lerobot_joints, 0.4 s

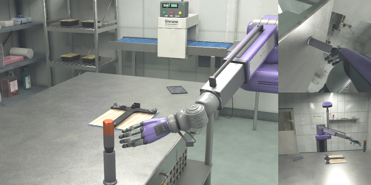R joints -75 71 179 -80 -50 23, 421 652 117, 87 -29 -40, 31 95 -2, 92, tips 15 -6 122, 21 100 120, 4 101 123, -12 102 119, -28 99 99. Torso joints 684. Base. Camera -70 1789 652, 37 -89 -28, -92 -38 -1
{"j1.pos": -74.5, "j2.pos": 71.3, "j3.pos": 179.1, "j4.pos": -80.1, "j5.pos": -50.1, "j6.pos": 23.0, "grip.pos": 98, "thumb_x.pos": 14.7, "thumb_y.pos": -5.9, "thumb_z.pos": 122.1, "index_x.pos": 21.1, "index_y.pos": 100.1, "index_z.pos": 120.2, "middle_x.pos": 4.2, "middle_y.pos": 101.3, "middle_z.pos": 122.9, "ring_x.pos": -12.5, "ring_y.pos": 101.6, "ring_z.pos": 119.4, "little_x.pos": -28.2, "little_y.pos": 99.3, "little_z.pos": 99.5, "t1.pos": 684.4, "forward.pos": 0.0, "left.pos": 0.0, "turn_left.pos": 0.0}

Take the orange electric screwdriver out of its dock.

{"j1.pos": -77.0, "j2.pos": 71.4, "j3.pos": 220.1, "j4.pos": -85.2, "j5.pos": -44.5, "j6.pos": 12.0, "grip.pos": 99, "thumb_x.pos": 14.7, "thumb_y.pos": -6.2, "thumb_z.pos": 122.1, "index_x.pos": 21.1, "index_y.pos": 100.3, "index_z.pos": 120.1, "middle_x.pos": 4.3, "middle_y.pos": 101.5, "middle_z.pos": 122.6, "ring_x.pos": -12.5, "ring_y.pos": 101.2, "ring_z.pos": 119.3, "little_x.pos": -28.1, "little_y.pos": 99.3, "little_z.pos": 99.5, "t1.pos": 684.4, "forward.pos": 0.2, "left.pos": -0.1, "turn_left.pos": 0.0}
